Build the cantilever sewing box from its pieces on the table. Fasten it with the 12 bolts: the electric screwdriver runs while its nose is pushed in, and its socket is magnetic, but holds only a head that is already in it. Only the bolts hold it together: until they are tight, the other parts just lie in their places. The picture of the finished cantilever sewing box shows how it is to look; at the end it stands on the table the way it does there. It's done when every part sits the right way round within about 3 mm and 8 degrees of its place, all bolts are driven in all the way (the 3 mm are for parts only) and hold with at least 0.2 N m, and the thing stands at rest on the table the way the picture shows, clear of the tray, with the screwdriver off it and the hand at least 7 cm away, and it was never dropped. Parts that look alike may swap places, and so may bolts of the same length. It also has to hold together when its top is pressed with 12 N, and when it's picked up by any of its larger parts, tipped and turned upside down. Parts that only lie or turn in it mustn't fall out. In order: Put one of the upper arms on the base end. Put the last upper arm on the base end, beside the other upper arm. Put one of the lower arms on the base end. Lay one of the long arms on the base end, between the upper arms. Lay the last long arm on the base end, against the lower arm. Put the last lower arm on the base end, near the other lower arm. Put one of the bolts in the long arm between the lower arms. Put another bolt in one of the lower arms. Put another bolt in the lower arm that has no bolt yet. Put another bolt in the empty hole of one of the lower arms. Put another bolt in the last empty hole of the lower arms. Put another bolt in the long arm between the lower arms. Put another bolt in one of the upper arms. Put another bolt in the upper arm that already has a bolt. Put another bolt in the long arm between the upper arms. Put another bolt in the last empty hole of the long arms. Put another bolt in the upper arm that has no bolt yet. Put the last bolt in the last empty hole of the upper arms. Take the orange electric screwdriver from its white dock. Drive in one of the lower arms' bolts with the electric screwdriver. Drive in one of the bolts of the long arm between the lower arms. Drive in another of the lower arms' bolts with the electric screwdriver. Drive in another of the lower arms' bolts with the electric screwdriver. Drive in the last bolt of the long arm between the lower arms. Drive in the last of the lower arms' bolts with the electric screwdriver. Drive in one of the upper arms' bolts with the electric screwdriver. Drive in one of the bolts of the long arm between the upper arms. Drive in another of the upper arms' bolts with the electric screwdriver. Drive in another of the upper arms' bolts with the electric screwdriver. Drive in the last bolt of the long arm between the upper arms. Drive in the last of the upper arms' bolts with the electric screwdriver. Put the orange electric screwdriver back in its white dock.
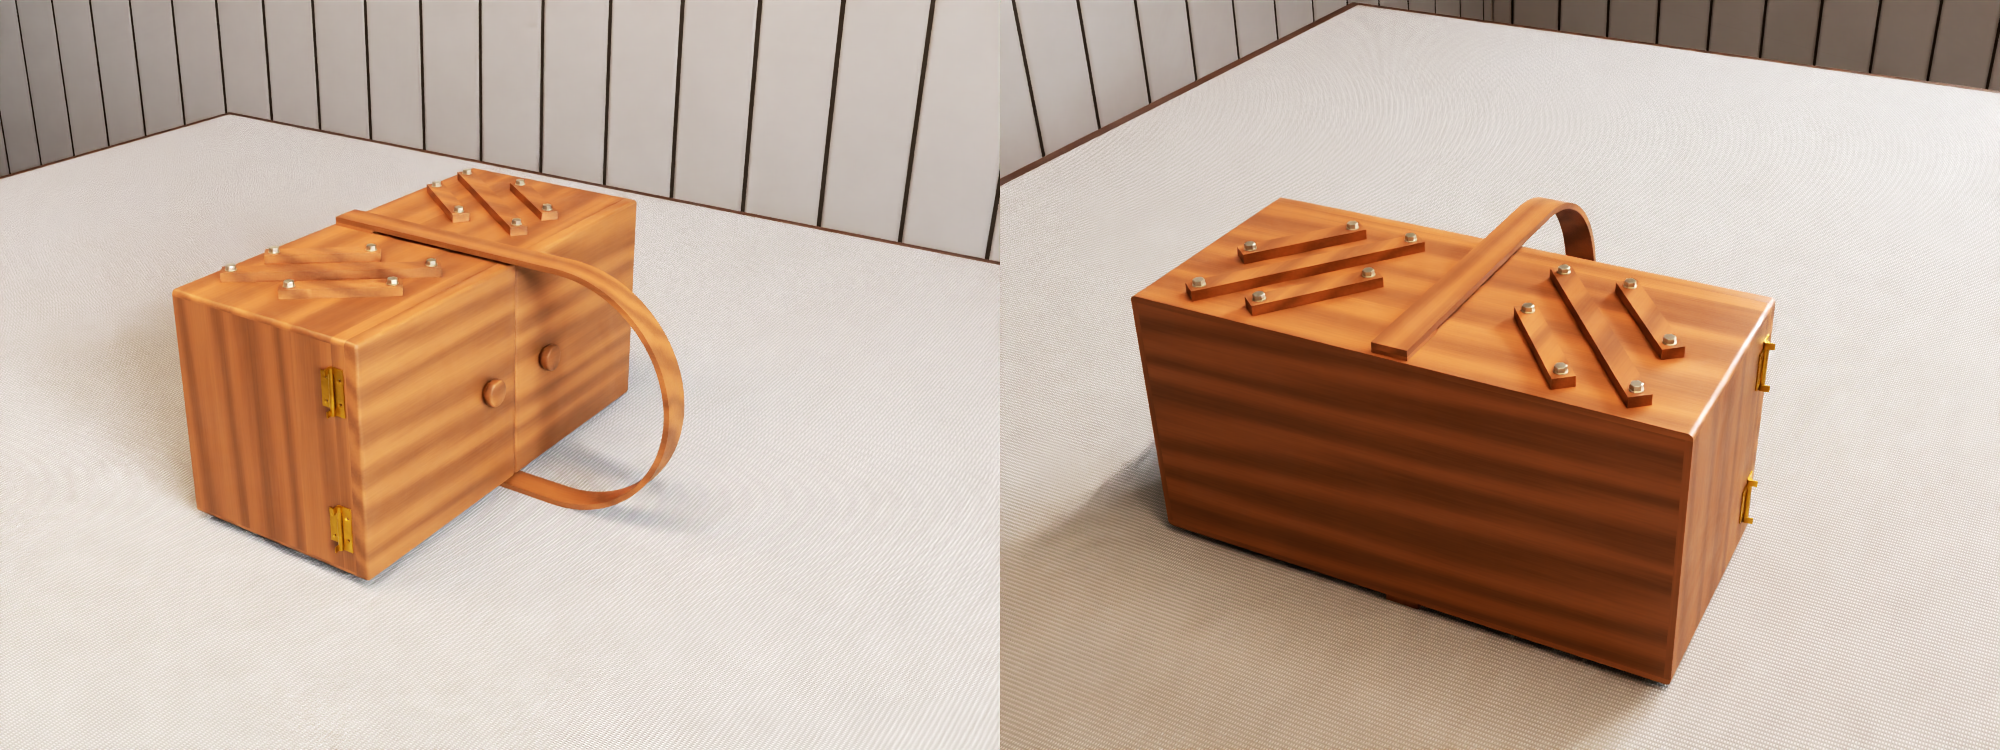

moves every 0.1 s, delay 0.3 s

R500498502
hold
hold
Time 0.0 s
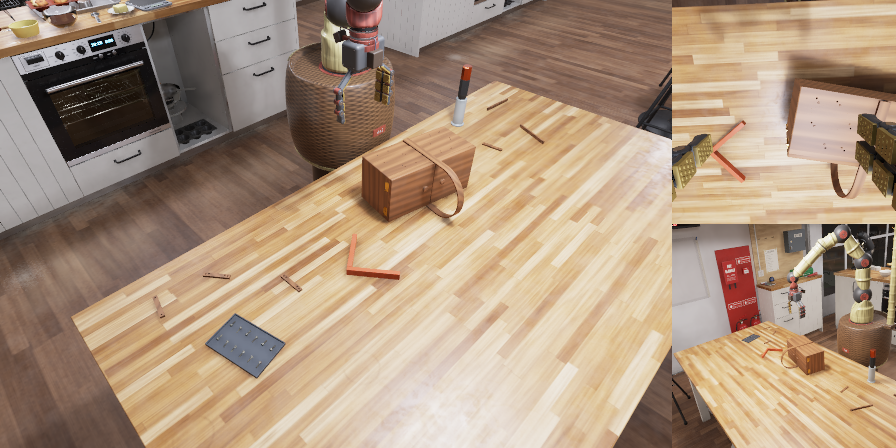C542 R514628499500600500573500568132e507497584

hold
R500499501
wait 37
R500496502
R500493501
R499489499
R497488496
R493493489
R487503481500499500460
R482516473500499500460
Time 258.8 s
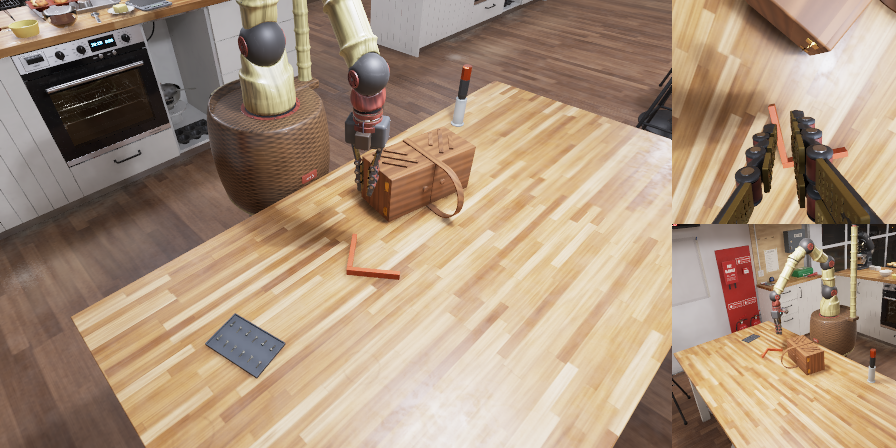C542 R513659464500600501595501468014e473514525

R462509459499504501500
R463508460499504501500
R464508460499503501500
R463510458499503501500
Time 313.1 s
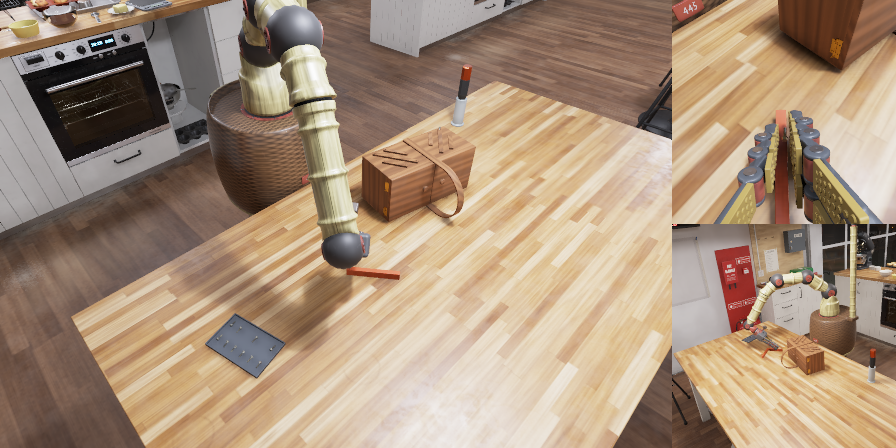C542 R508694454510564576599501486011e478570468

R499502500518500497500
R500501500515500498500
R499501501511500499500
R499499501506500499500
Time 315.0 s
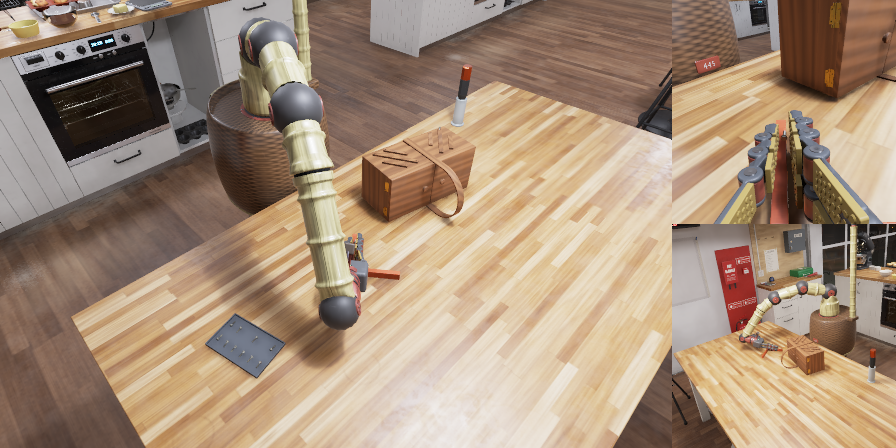C542 R507697452513528595599501486011e477603458

hold
hold
hold
hold
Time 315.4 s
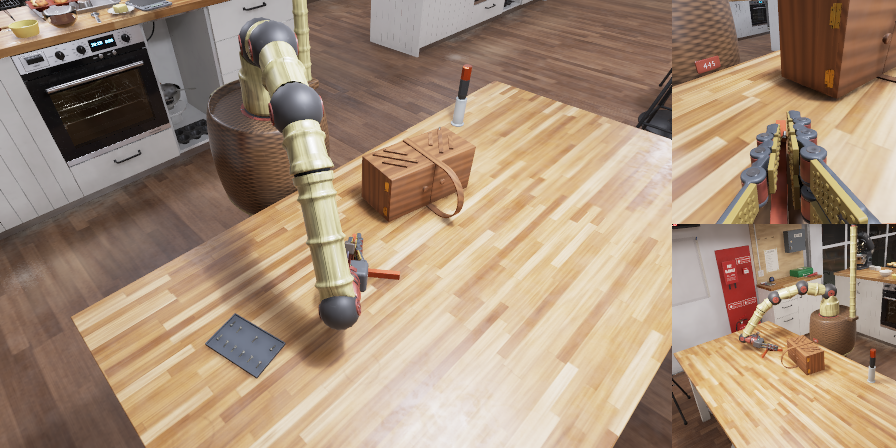C542 R508696453513528595599501486007e477603458

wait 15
R500496501
R499494501
R500488502499500500500
R501483503
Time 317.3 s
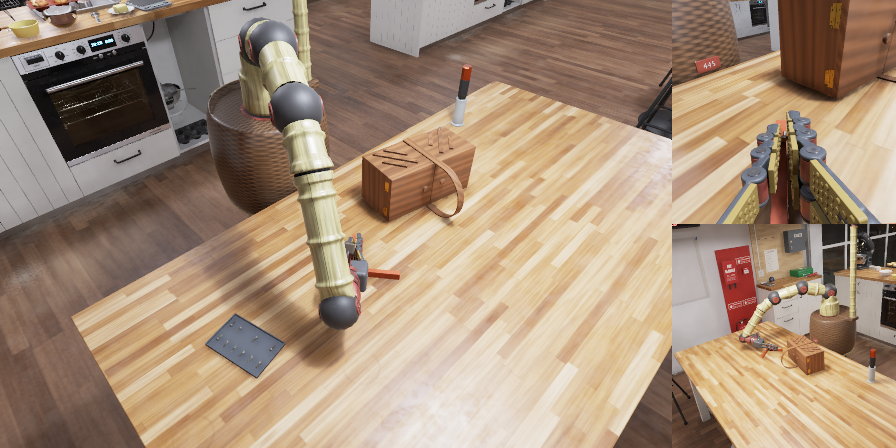C542 R508696453513528595599501486006e477603458

R504477505497500499500
R506474507495499498500
R509471510491499497500
R512470514488498497500
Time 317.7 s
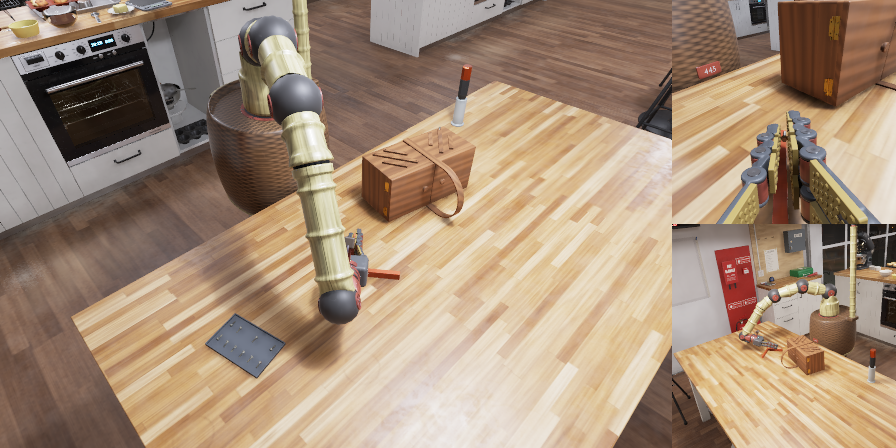C542 R508692453513529595599500486006e477599459

R516468518487498496500
R519468521486497496500
R519468521485497496500
R518468521485497496500
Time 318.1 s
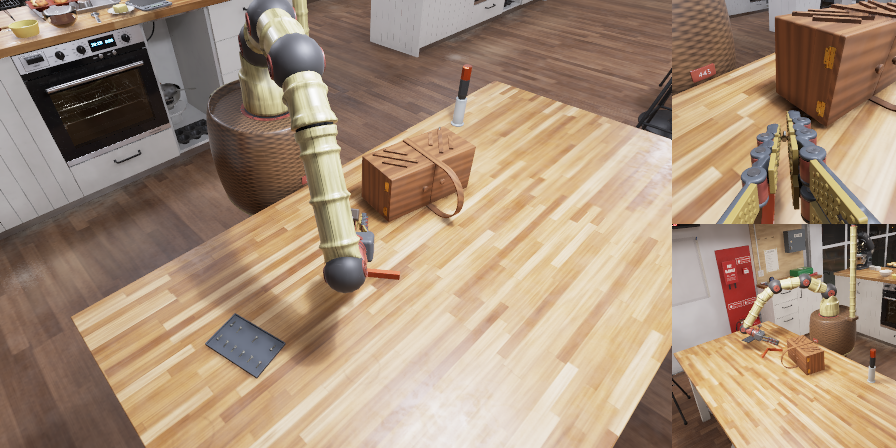C542 R512681457513540591599495488006e479580463

R518468520485497495500
R519468521485496495500
R520467523485495496500
R520465525485495496500
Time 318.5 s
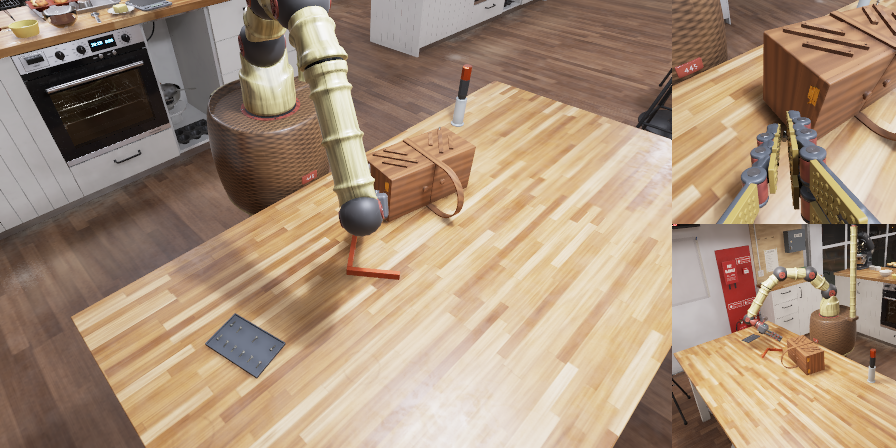C542 R519669466513557581599487494006e482556475

R523468527483494496500
R527475531481493495500
R532485536479491495500
R535491539478490495500
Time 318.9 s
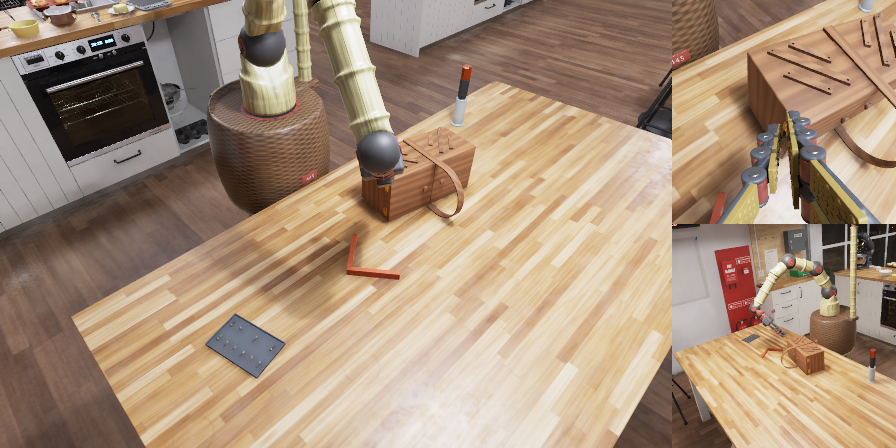C542 R527656475512573568598480504006e483536493

R536495541477489496500
R536495542477488496500
R535495541478488496500
R534496540480487497500
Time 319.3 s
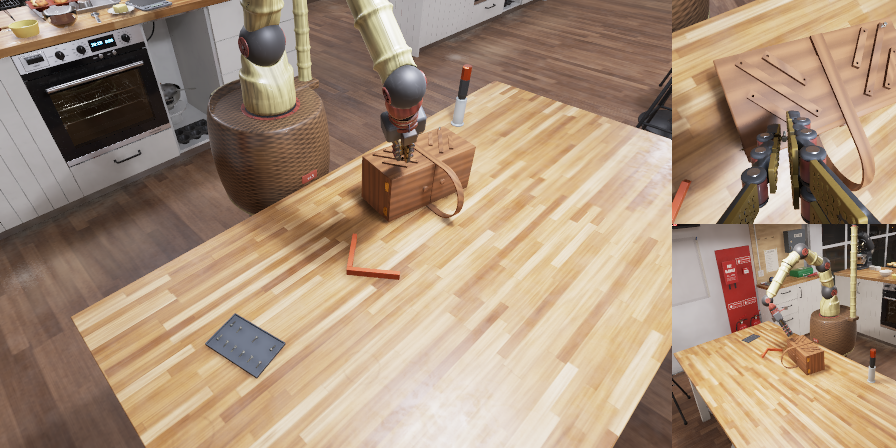C542 R541651490510589545595478523006e484520515

R534497539482487498500
R536496539483487498500
R538496539485487499500
R538496539487486500500
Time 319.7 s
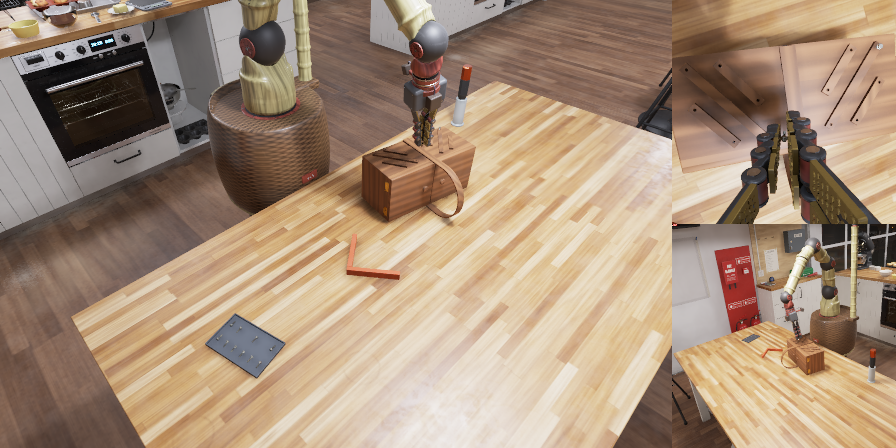C542 R555650506508598517588485545006e484513535

R534500536490487500500
R527504532493489500500
R518507523496493500500
R510509514498496500500
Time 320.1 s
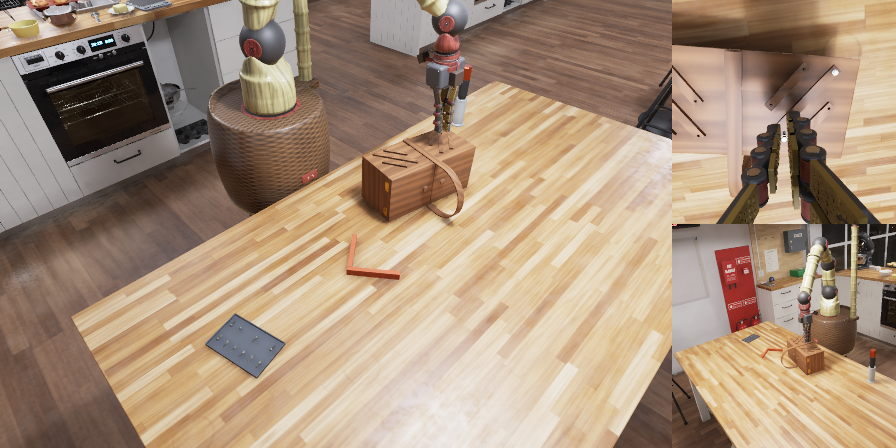C542 R571649522506600497577497563006e490512547

R504509506500498499500
R501508502500499499500
R499504501
hold
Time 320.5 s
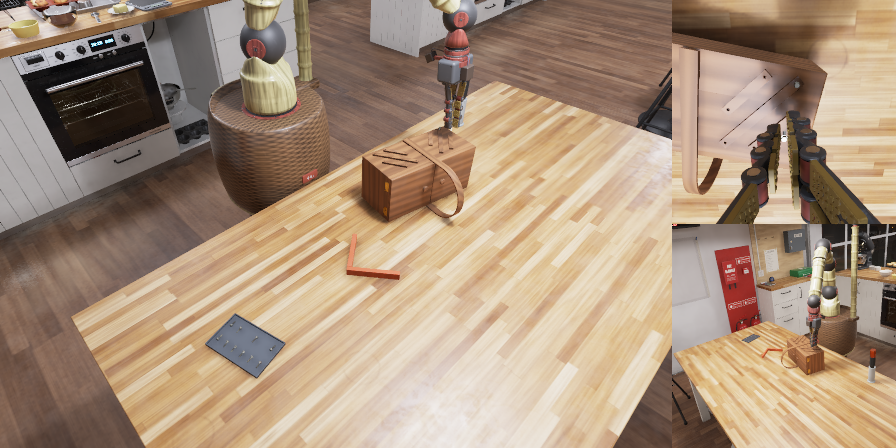C542 R578653531506599492571501570006e496515552

hold
hold
hold
hold
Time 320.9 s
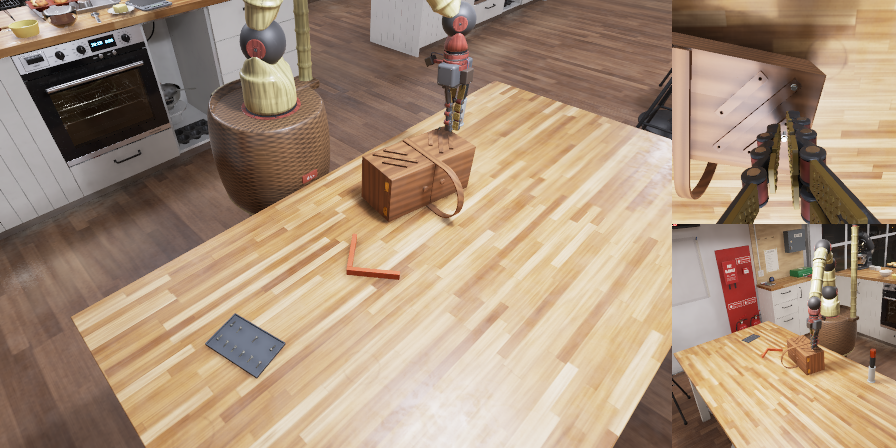C542 R579655531507599492571501571006e498516552

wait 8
R498499501
R498501501
R498501502
R499501502
R499501502
R498501501
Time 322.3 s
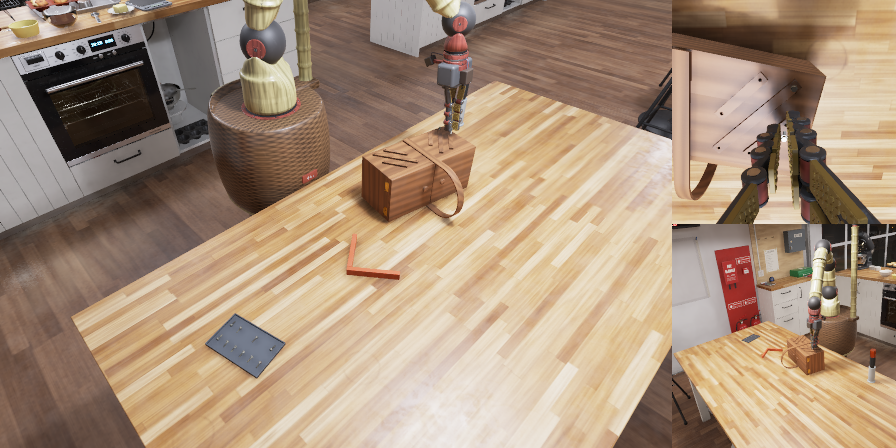C542 R578655531507599492571501570006e498516552

R498501501
R499501501
R500501501
R499501500
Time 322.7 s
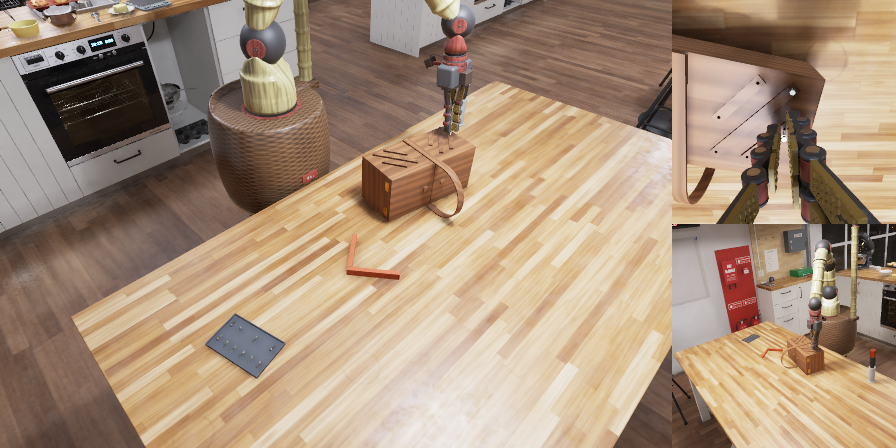C542 R578657532507599492571501570006e499516553

R498501500
R498501501
R498502501
R499498500500500500500
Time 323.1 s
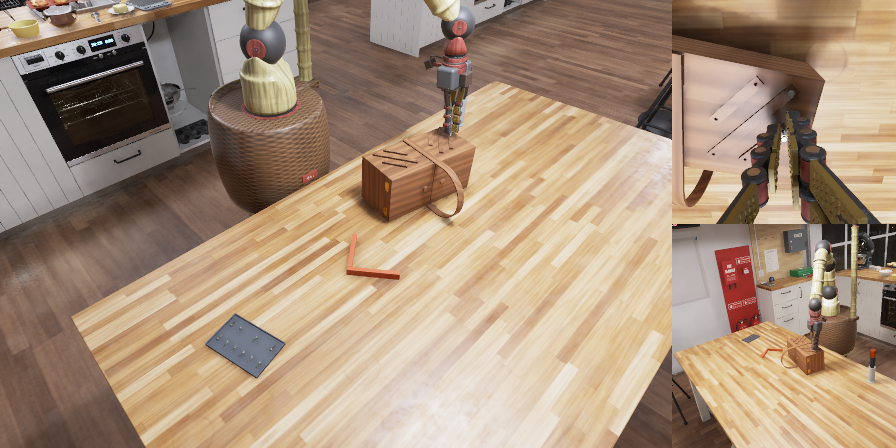C542 R579658532507599492571501570006e499517552

R498498500
hold
hold
hold
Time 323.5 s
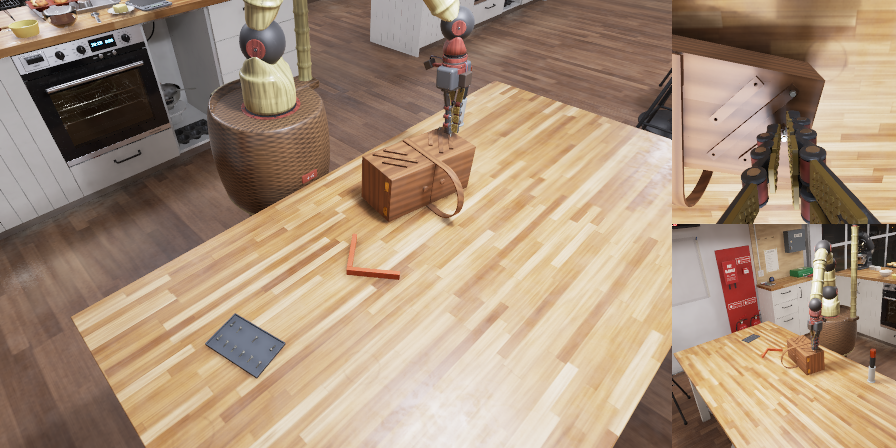C542 R579658532507599492571501570006e499517553

hold
hold
R499498501
R499497501
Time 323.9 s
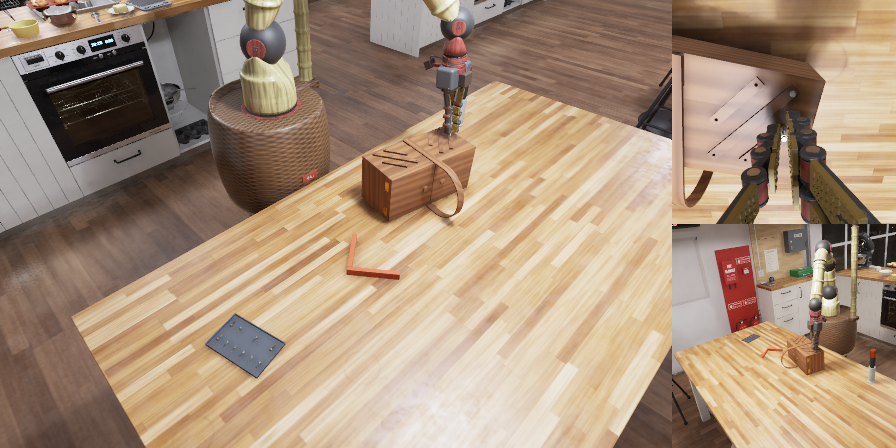C542 R578658532507599492571501570006e499517553

R499496501
R499496500501500500500
R498497500
hold
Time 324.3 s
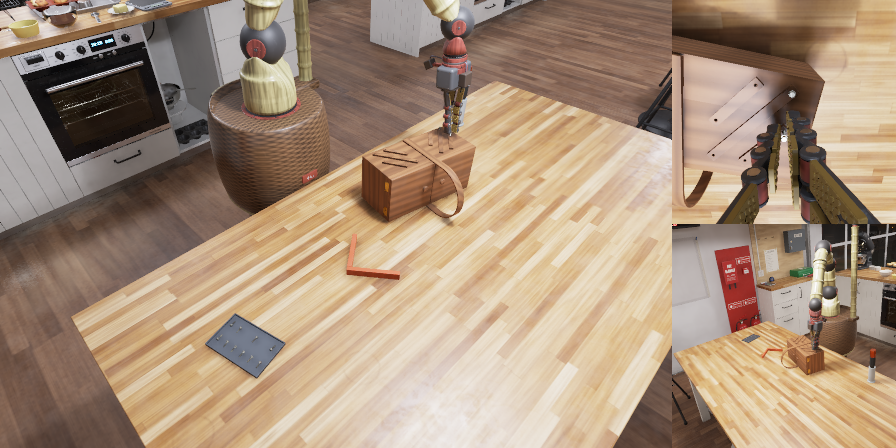C542 R579658532507599492571501570006e499517553

hold
hold
hold
R498499499
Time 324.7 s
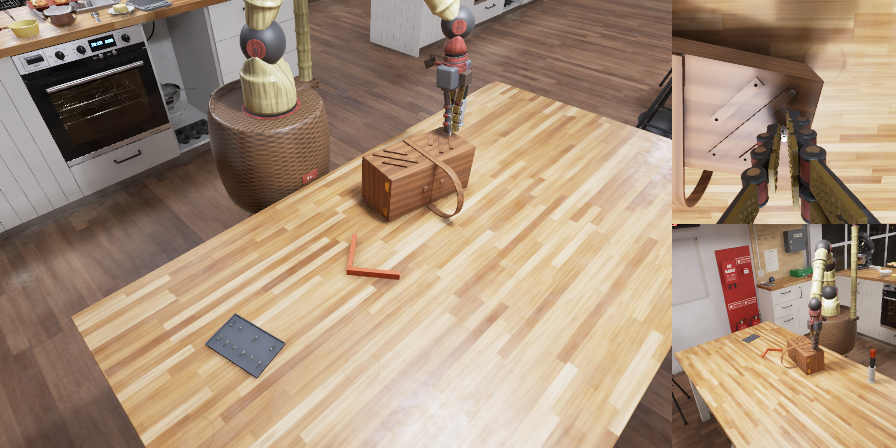C542 R578657533507600493571500570006e499517552

R498499498
R498499498
R499499499
R499500500499500500500
hold
R498500500
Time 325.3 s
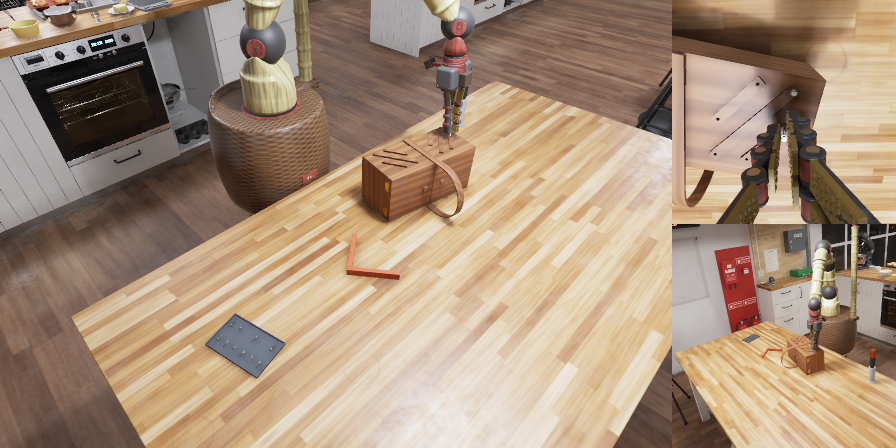C542 R578657532507600493571500570006e499517552

R498500500
R498501500
hold
R499502500
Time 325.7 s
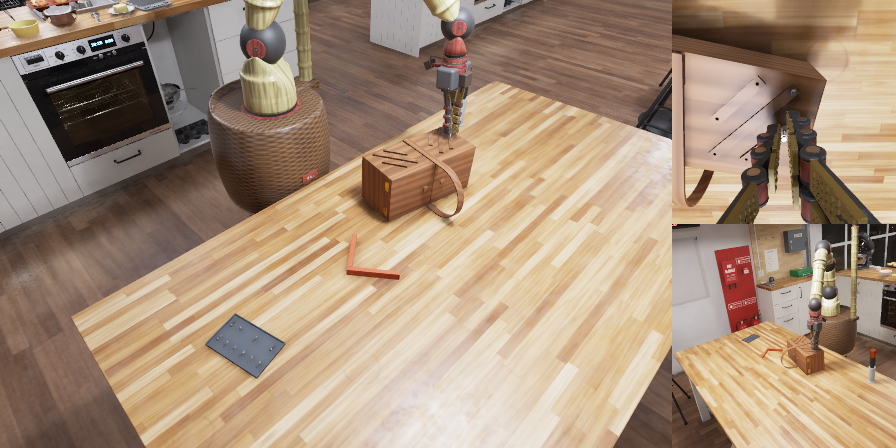C542 R578658532507599492571501570006e499517552

R499498500
hold
hold
hold
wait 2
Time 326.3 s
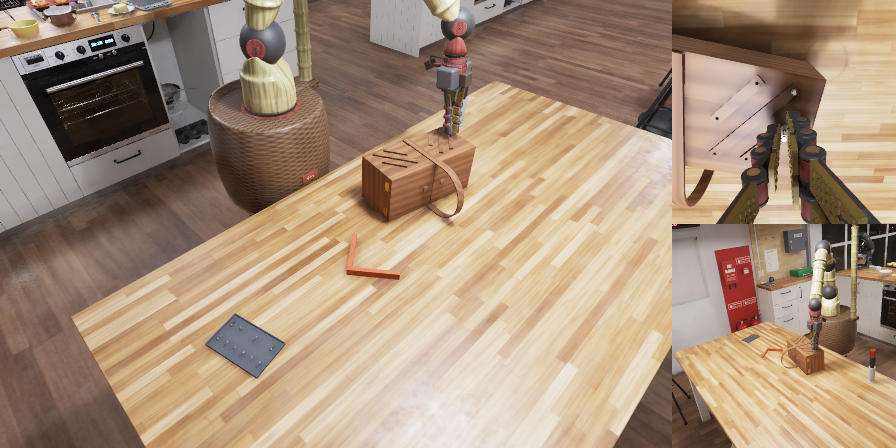C542 R579658532507599492571501570006e499517552

hold
R499497500
R499496500
hold
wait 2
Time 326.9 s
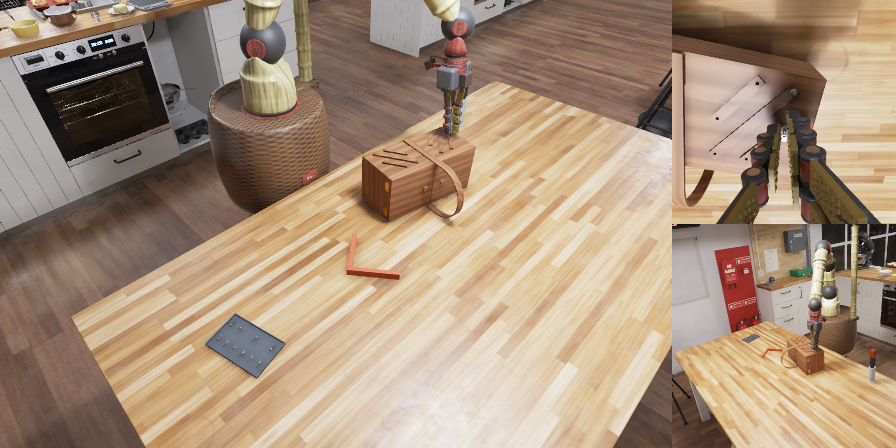C542 R579658532507599492571501570006e499517552

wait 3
R498498500
hold
hold
R498499501
hold
R498500500
hold
R499500499
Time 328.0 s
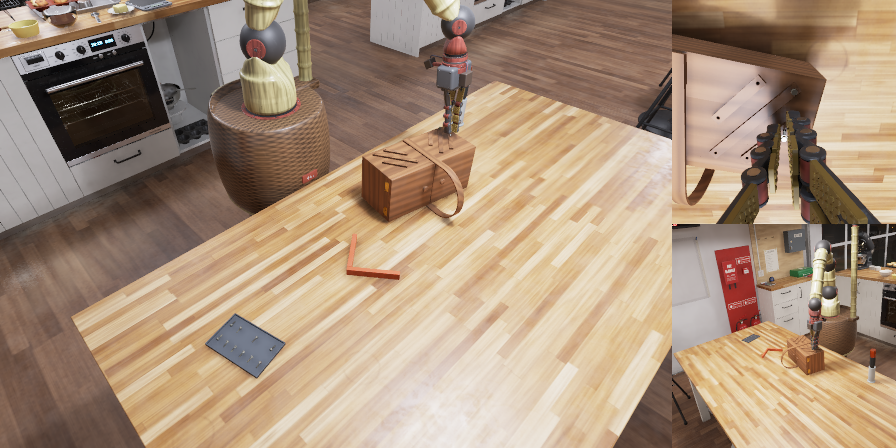C542 R578657532507599492571501570006e499517552

hold
R499500500
R499501500
R498502500
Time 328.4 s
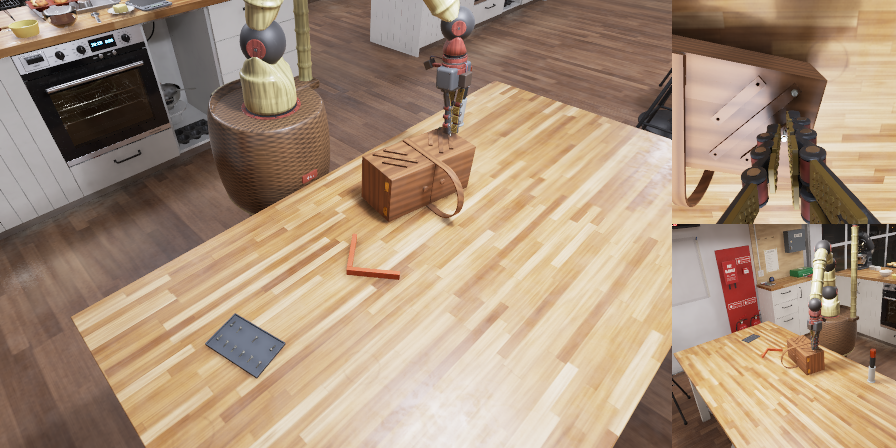C542 R578658532507599492571501570006e499517552

R499498500
hold
hold
hold
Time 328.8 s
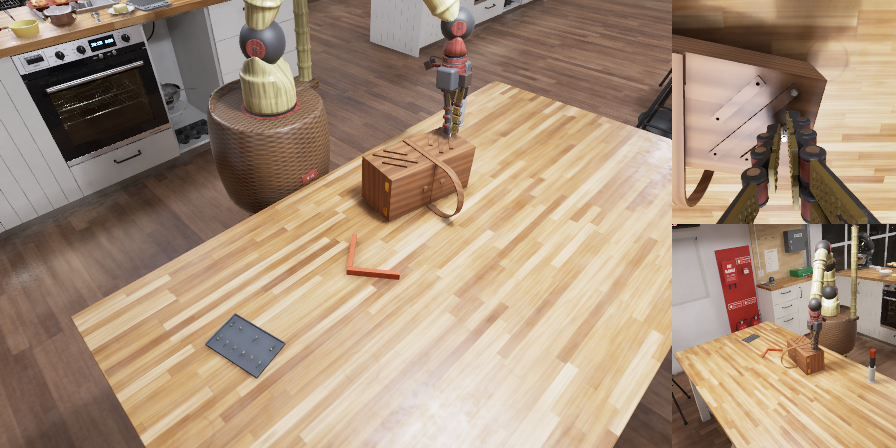C542 R578658532507599492571501570006e499517552

hold
hold
hold
hold
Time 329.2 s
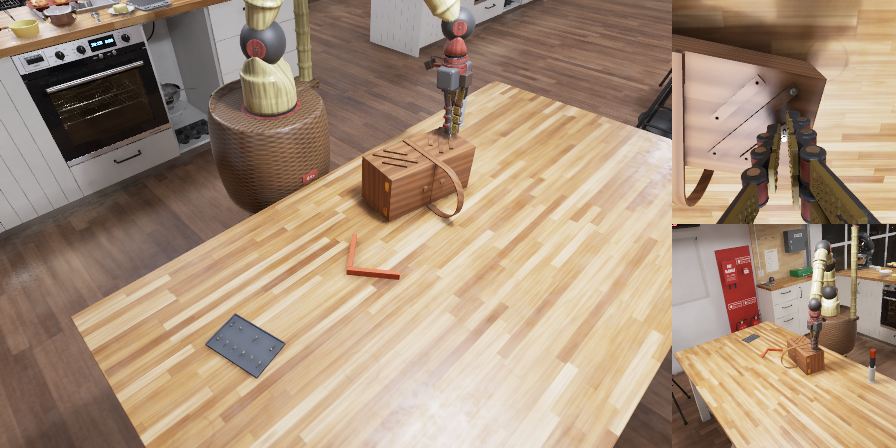C542 R579658532507599492571501570006e499517552

R499496500
R499493500
R499491499
R499492499
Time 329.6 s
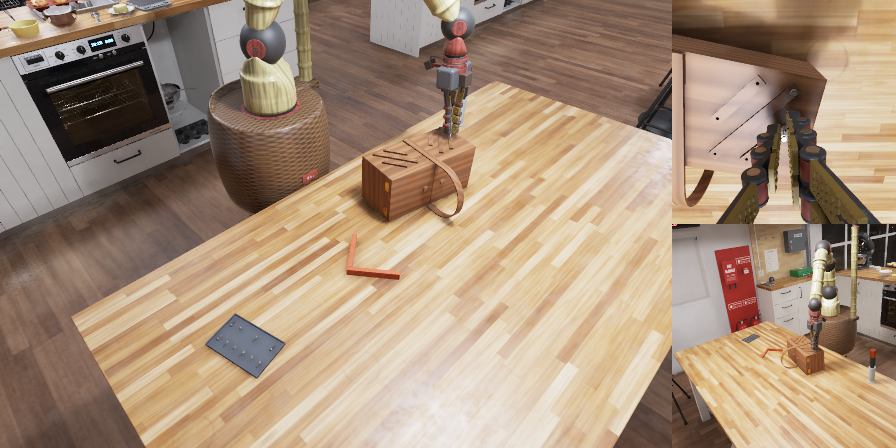C542 R578658532507599492571501570006e499517552

hold
hold
hold
hold
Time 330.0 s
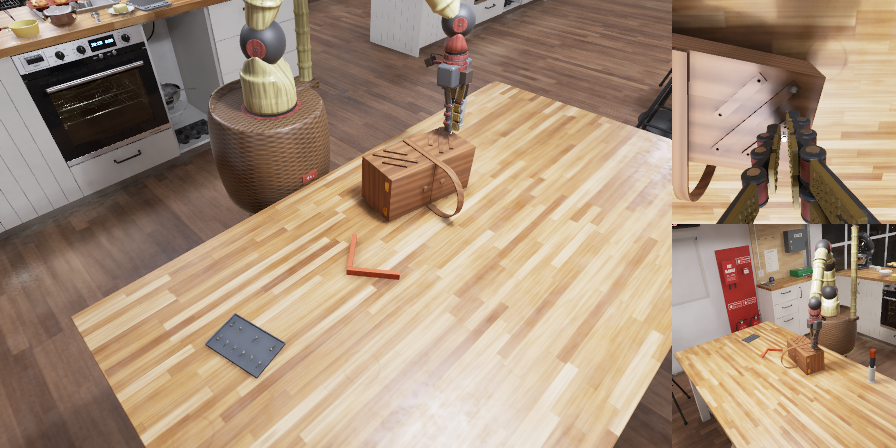C542 R579655531507599492571501570006e498516552

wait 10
R499499501
R498500502
R498501502
R497501501
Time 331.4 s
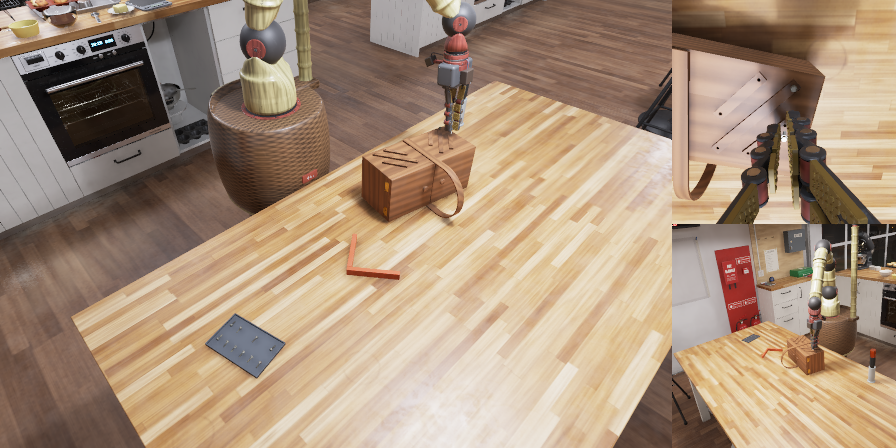C542 R579655531507599492571501570006e498516552

R498501501
R499501500
R499501500
R499501500
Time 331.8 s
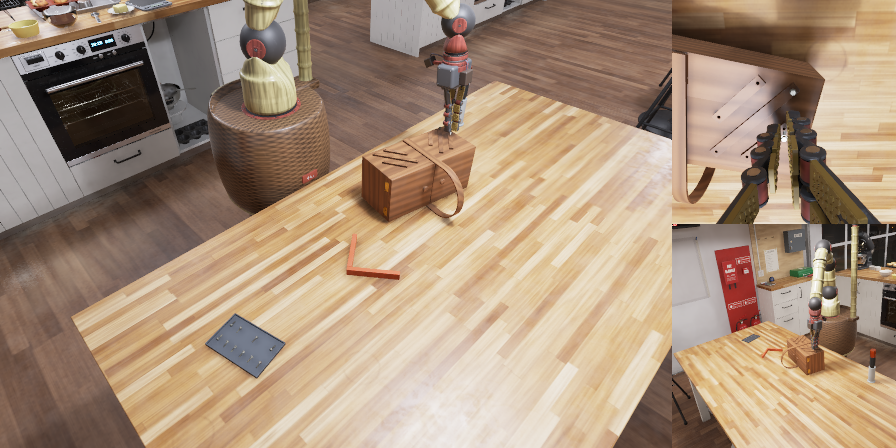C542 R578657532507599492571501570006e498516553

R498501500
R498501500
hold
R499500500
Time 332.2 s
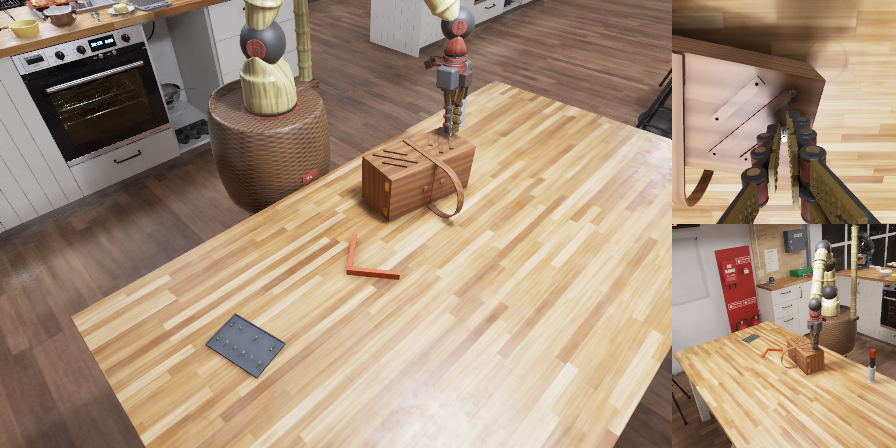C542 R579658532507599492571501570006e499517552

R499500500
R499501500
hold
R499501500
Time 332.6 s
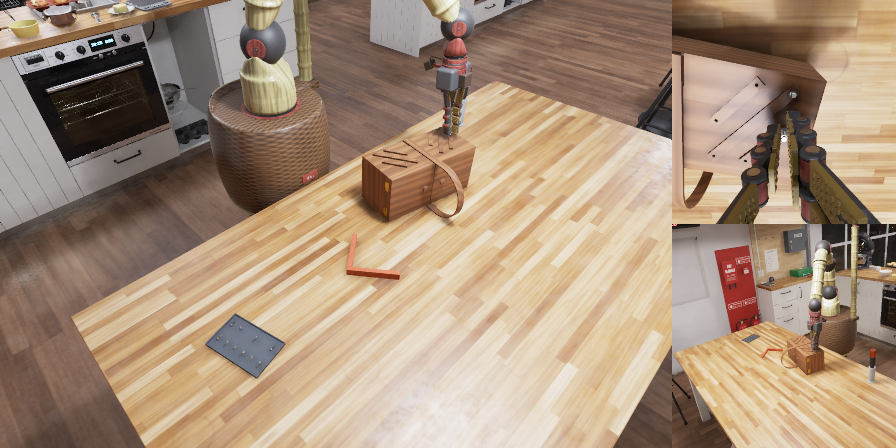C542 R578659532507599492571501570006e499517552

hold
R499501500
hold
R498501500
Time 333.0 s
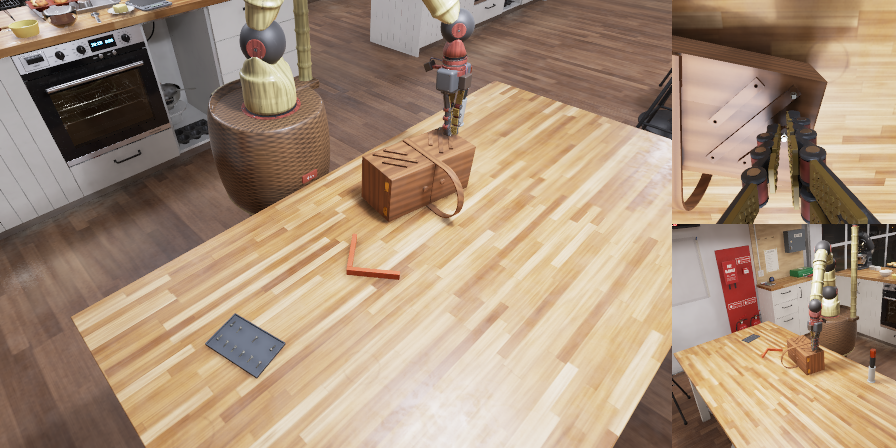C542 R578660532507599492571501570006e500518552

hold
R499498500
hold
hold
hold
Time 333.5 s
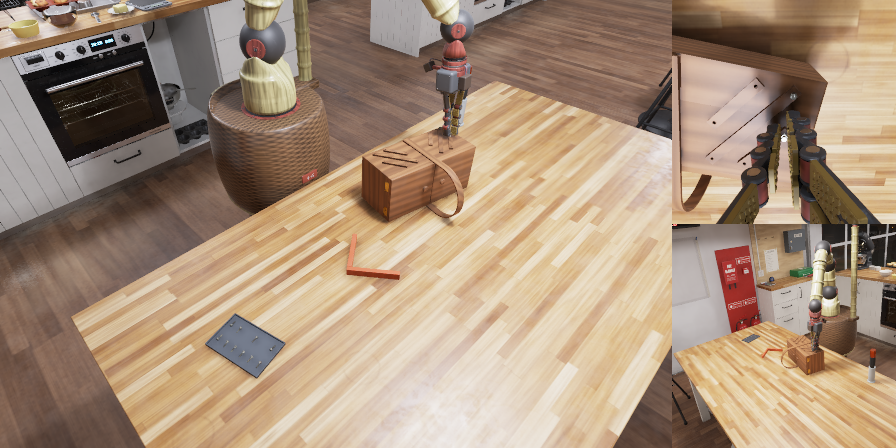C542 R578660532507599492571501570006e500518552

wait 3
R499498500500500500515
R499498500501500500506
hold
R498499500500500499500
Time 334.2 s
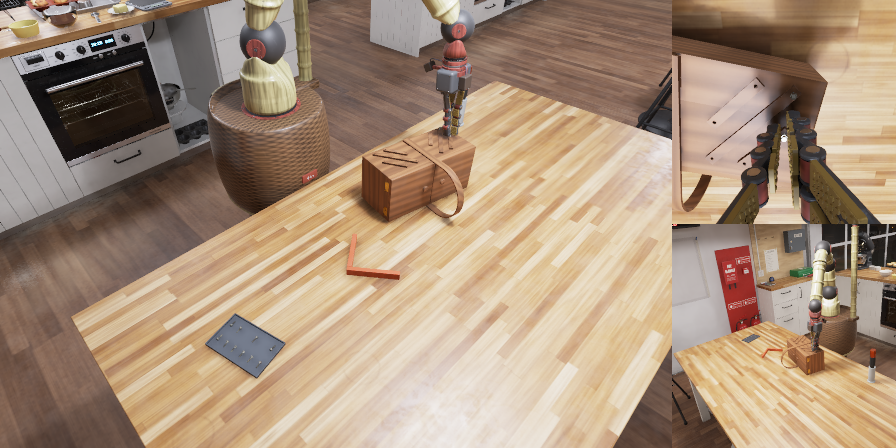C542 R578660532507599492571501570006e500518552

R498499500
hold
hold
hold
